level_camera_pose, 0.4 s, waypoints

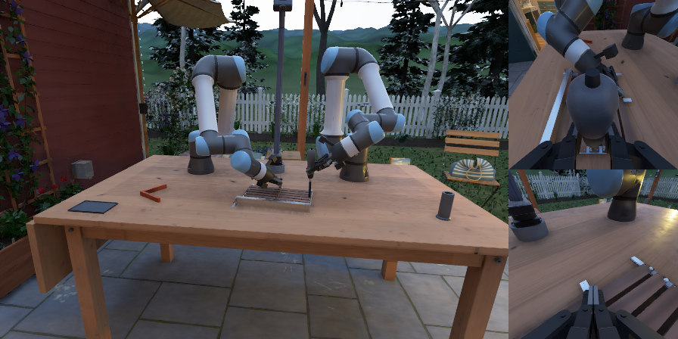R 114 424 1230, 60 52 61, 72 -1 -69, 0. L 241 324 1118, -78 59 20, 24 0 97, 29. Camera 470, 0 28 96, 100 -1 0
R528606557560552561572499431000 L560581530422559520524500597029

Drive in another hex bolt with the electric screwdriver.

R528607558559552561572499431000 L556579536431571517524500597000
